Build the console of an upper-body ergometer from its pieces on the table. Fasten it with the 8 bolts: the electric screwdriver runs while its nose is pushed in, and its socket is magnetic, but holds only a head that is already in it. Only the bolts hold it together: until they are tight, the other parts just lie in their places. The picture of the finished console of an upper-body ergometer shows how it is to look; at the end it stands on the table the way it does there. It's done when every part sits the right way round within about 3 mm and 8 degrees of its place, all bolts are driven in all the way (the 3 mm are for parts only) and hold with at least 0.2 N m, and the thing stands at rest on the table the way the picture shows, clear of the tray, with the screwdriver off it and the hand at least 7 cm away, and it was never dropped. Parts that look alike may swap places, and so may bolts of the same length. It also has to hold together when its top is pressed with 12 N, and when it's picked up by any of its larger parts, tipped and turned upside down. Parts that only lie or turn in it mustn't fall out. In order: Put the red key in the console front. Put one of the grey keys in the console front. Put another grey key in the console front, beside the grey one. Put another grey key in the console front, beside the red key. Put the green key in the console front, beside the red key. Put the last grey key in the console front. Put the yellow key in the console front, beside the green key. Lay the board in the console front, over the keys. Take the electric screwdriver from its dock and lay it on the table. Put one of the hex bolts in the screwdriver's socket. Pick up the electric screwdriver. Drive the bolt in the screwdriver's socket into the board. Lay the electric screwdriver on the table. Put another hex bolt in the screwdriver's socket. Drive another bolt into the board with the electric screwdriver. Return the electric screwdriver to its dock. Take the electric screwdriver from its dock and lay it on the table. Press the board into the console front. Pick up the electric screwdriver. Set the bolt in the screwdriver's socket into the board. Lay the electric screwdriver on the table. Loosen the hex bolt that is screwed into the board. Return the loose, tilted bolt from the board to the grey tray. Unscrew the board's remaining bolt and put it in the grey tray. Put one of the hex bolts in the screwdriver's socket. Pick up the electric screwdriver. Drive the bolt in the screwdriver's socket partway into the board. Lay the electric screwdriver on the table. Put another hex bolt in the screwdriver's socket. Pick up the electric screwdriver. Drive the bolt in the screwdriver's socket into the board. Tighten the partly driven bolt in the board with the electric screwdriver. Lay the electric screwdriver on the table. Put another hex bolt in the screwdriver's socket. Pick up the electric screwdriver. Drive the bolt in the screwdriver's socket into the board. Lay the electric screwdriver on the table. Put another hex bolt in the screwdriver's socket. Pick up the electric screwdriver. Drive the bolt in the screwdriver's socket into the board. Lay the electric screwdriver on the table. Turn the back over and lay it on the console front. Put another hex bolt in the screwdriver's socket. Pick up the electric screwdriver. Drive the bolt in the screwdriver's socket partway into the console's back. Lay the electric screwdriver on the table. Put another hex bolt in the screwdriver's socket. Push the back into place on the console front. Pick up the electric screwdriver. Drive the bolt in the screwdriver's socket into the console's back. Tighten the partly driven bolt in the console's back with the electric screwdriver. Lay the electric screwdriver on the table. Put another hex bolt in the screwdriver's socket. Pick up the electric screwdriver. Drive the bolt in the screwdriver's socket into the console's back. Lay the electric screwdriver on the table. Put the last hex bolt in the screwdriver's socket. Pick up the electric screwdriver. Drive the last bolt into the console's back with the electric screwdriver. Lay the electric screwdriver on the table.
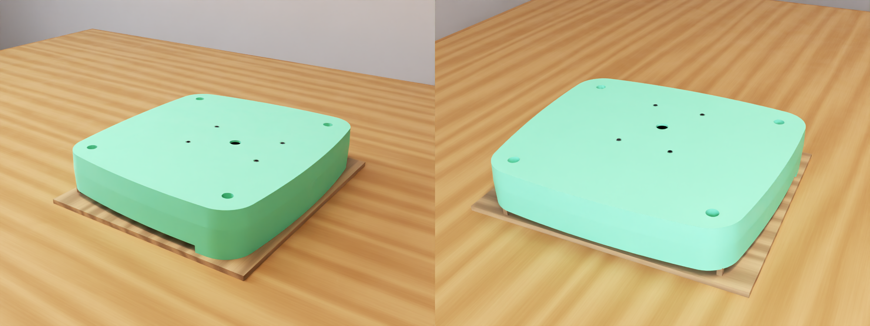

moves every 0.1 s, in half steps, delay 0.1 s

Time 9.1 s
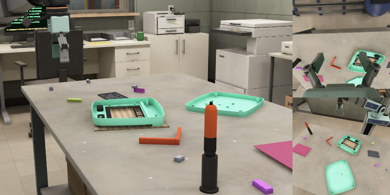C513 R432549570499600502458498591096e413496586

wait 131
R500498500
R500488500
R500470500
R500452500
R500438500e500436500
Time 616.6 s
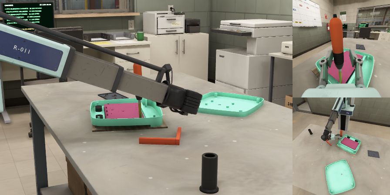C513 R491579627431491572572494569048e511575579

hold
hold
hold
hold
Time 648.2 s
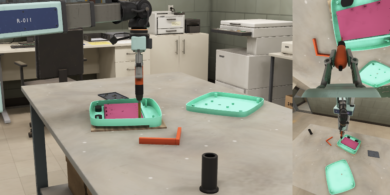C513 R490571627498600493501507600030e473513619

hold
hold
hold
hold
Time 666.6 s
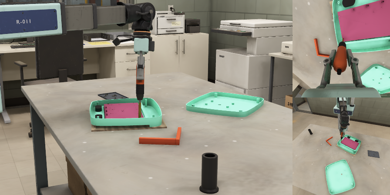C513 R491573629494599485501515599031e477515625

hold
R507520523496500501500
R511520522498500505500
R513520523498500507500
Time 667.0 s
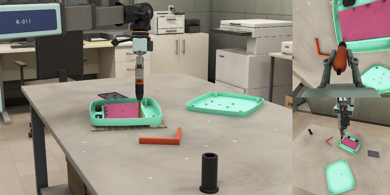C513 R491573630496599484501516599032e475516626

hold
R509522522
hold
hold
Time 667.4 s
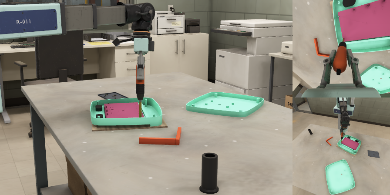C513 R492573630495599484501516599032e477516627

hold
hold
hold
hold
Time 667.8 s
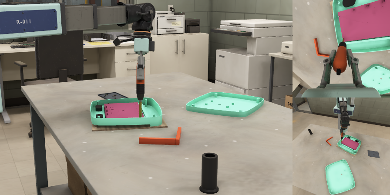C513 R492573630494599485501515599032e477516627

hold
hold
hold
hold
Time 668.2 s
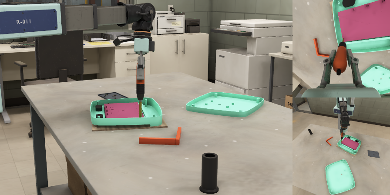C513 R492573630494599485501516599032e477516627

hold
hold
hold
hold
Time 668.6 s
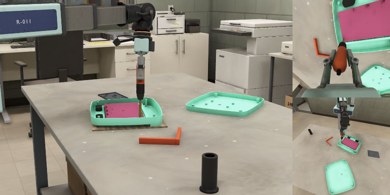C513 R492573630494599485501515599032e477516627

hold
hold
hold
hold
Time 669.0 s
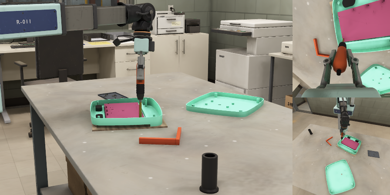C513 R492573631494599485501515599031e477516627

hold
hold
hold
hold
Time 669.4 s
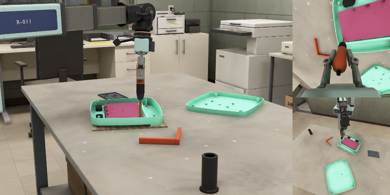C513 R492573630494599485501516599032e477516627

hold
hold
hold
hold
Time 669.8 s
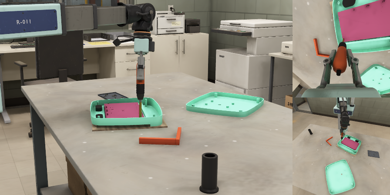C513 R492573630494599485501515599032e477516627

hold
hold
hold
hold
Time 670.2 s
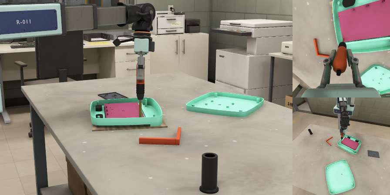C513 R492573630494599485501515599032e477516626

hold
hold
hold
hold
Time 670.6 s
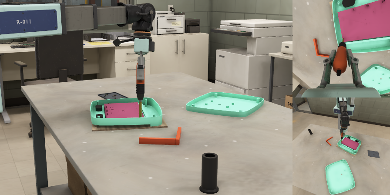C513 R492573631494599485501515599031e477516626

hold
hold
hold
R505516513
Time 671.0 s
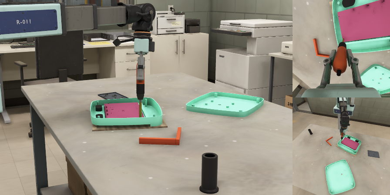C513 R492573631494599485501515599031e477516626

R503510512496500501500
R502506510498500501500
R500502506500498500500
R501502504502498499500
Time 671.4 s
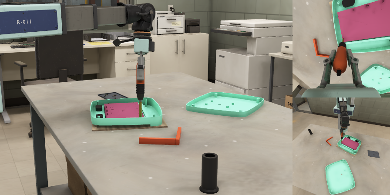C513 R492573630495599486501514599031e477516626

R501502504502500499500
R501502502502500499500
R500502500502500499500
R499500496502500499500
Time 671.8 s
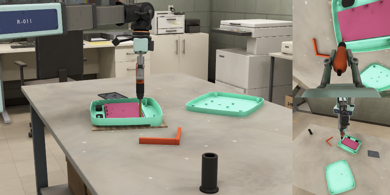C513 R491573630496599489501511599030e475515624

R499500496504500499500
R498500494502500499490
R497502493502500499470
R496500491
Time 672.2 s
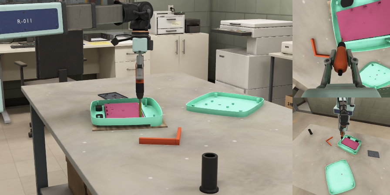C513 R491572630497600493500507600030e474514621

R496500491499500498500
R496500491502500499500
R499500492501500502500
R500500494499500503500
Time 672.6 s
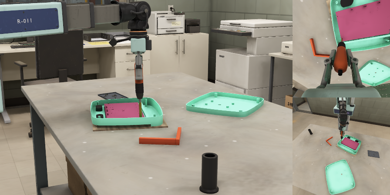C513 R490572628499600496500504600030e472514617

R499500498
hold
hold
hold
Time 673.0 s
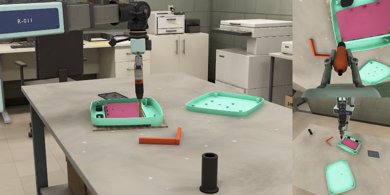C513 R490572627500600499500501600030e471514615

hold
hold
R498498501
hold
